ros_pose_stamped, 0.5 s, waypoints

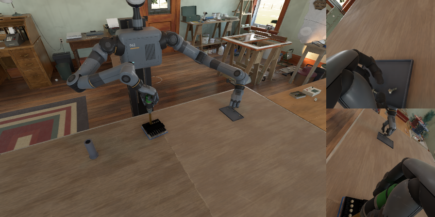R 441 -70 187, -1 1 -100, 24 97 0, 26, tips 17 17 124, 24 58 125, 6 60 124, -14 43 56. L 510 517 24, 0 0 -100, -69 73 0, 5, tips 17 -31 107, 25 -61 109, 6 -44 75, -13 -41 66. Base. Camera 1181 -288 722, -74 30 -60, 38 92 -2
right_pose: {position: {x: 0.4412, y: -0.0698, z: 0.1871}, orientation: {x: -0.119, y: -0.993, z: -0.003, w: 0.003}}
right_gripper: {position: 0.0256}
right_thumb: {thumb_x: 0.0169, thumb_y: 0.0170, thumb_z: 0.1238}
right_index: {index_x: 0.0245, index_y: 0.0579, index_z: 0.1249}
right_middle: {middle_x: 0.0056, middle_y: 0.0603, middle_z: 0.1239}
right_ring: {ring_x: -0.0135, ring_y: 0.0427, ring_z: 0.0562}
left_pose: {position: {x: 0.5096, y: 0.5168, z: 0.0240}, orientation: {x: -0.370, y: 0.929, z: -0.002, w: 0.001}}
left_gripper: {position: 0.0047}
left_thumb: {thumb_x: 0.0169, thumb_y: -0.0313, thumb_z: 0.1072}
left_index: {index_x: 0.0253, index_y: -0.0613, index_z: 0.1088}
left_middle: {middle_x: 0.0056, middle_y: -0.0438, middle_z: 0.0747}
left_ring: {ring_x: -0.0132, ring_y: -0.0407, ring_z: 0.0662}
base: {forward: 0.0000, left: 0.0000, turn_left: 0.000}

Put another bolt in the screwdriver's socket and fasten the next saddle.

right_pose: {position: {x: 0.4422, y: -0.0700, z: 0.1818}, orientation: {x: -0.120, y: -0.993, z: -0.003, w: 0.005}}
right_gripper: {position: 0.0111}
right_thumb: {thumb_x: 0.0181, thumb_y: 0.0462, thumb_z: 0.1159}
right_index: {index_x: 0.0245, index_y: 0.0470, index_z: 0.1211}
right_middle: {middle_x: 0.0056, middle_y: 0.0435, middle_z: 0.1152}
right_ring: {ring_x: -0.0134, ring_y: 0.0427, ring_z: 0.0562}
left_pose: {position: {x: 0.5101, y: 0.5168, z: 0.0237}, orientation: {x: -0.370, y: 0.929, z: -0.002, w: 0.001}}
left_gripper: {position: 0.0044}
left_thumb: {thumb_x: 0.0170, thumb_y: -0.0314, thumb_z: 0.1072}
left_index: {index_x: 0.0253, index_y: -0.0607, index_z: 0.1084}
left_middle: {middle_x: 0.0056, middle_y: -0.0439, middle_z: 0.0745}
left_ring: {ring_x: -0.0132, ring_y: -0.0407, ring_z: 0.0656}
base: {forward: 0.0001, left: -0.0001, turn_left: 0.000}
